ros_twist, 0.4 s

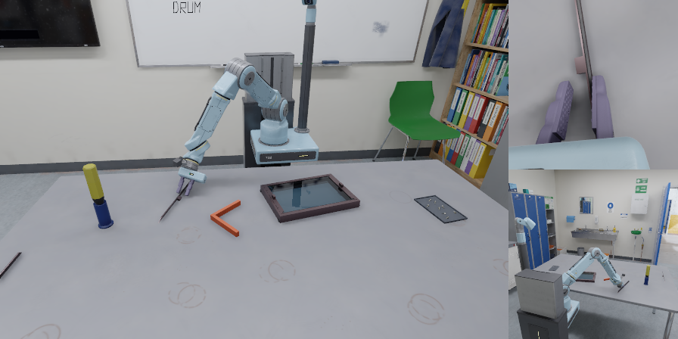R 533 -448 782, 61 -37 -70, -33 -92 21, 24. Base. Camera 1551 -282 1414, -87 10 -48, 12 99 0

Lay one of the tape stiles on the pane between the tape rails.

twist: {linear: {x: 0.000, y: 0.000, z: 0.000}, angular: {x: 0.00, y: 0.00, z: 0.00}}
gripper: {position: 0.000}
cmd_vel: {linear: {x: 0.000, y: 0.000}, angular: {z: 0.000}}
